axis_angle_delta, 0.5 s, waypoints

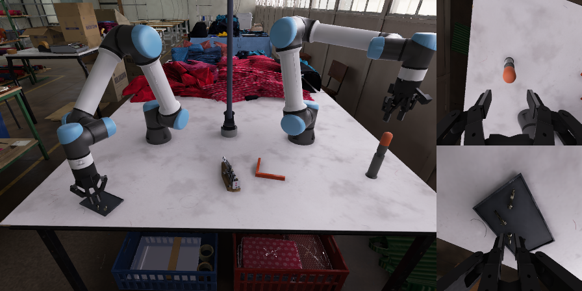R 607 -531 49, 7 4 -100, -53 85 0, 16. L 394 647 295, 0 0 -100, 26 -97 0, 60. Camera 1267 -17 686, -85 -3 -52, -3 100 -1

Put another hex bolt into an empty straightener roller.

right position: 0.0 0.1 -1.8; rotation: 0.49 0.86 0.17 0.1; gripper: 1.0
